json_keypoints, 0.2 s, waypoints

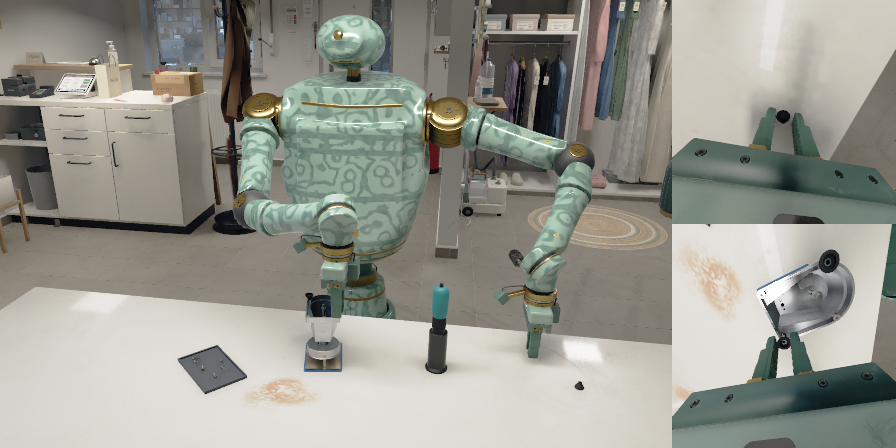R 481 37 136, 0 0 -100, -100 0 0, 18. L 360 461 12, 0 0 -100, -100 0 0, 24. Base. Camera 1554 244 735, -92 -18 -35, -19 98 0
{"right": {"points": [481.2, 36.6, 255.7, 500.5, 37.1, 135.7, 462.1, 37.1, 135.6]}, "left": {"points": [359.5, 460.7, 132.0, 337.5, 460.7, 12.0, 381.5, 460.9, 12.0]}, "base": [0.0, 0.0, 0.000]}

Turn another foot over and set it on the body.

{"right": {"points": [481.3, 36.9, 254.7, 500.3, 37.0, 134.8, 463.0, 37.0, 134.7]}, "left": {"points": [359.8, 461.0, 130.5, 339.5, 460.0, 10.5, 380.5, 460.2, 10.5]}, "base": [0.0, -0.2, 0.000]}
